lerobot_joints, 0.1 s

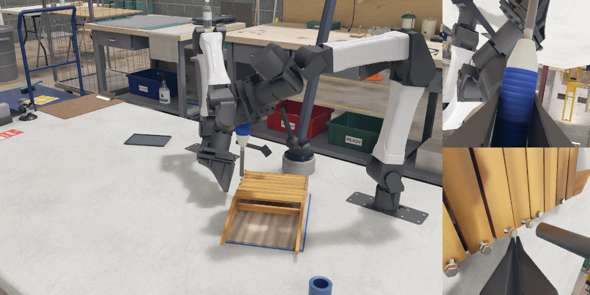R joints 50 -11 144 11 109 105, 294 -46 44, 61 21 -76, 66 41 63, 3. L joints 38 -9 105 37 42 -35, 274 -7 233, -7 -89 -45, 100 -8 0, 37. Camera 1151 657 618, -71 -59 -38, -64 77 -2
{"right_j1.pos": 50.0, "right_j2.pos": -10.6, "right_j3.pos": 144.2, "right_j4.pos": 10.6, "right_j5.pos": 109.3, "right_j6.pos": 104.7, "right_grip.pos": 3, "left_j1.pos": 38.1, "left_j2.pos": -8.5, "left_j3.pos": 104.6, "left_j4.pos": 36.6, "left_j5.pos": 41.8, "left_j6.pos": -34.7, "left_grip.pos": 50}

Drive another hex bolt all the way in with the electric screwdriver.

{"right_j1.pos": 50.1, "right_j2.pos": -10.7, "right_j3.pos": 144.2, "right_j4.pos": 10.6, "right_j5.pos": 109.3, "right_j6.pos": 104.7, "right_grip.pos": 3, "left_j1.pos": 38.3, "left_j2.pos": -8.5, "left_j3.pos": 104.7, "left_j4.pos": 36.7, "left_j5.pos": 42.0, "left_j6.pos": -34.5, "left_grip.pos": 36}
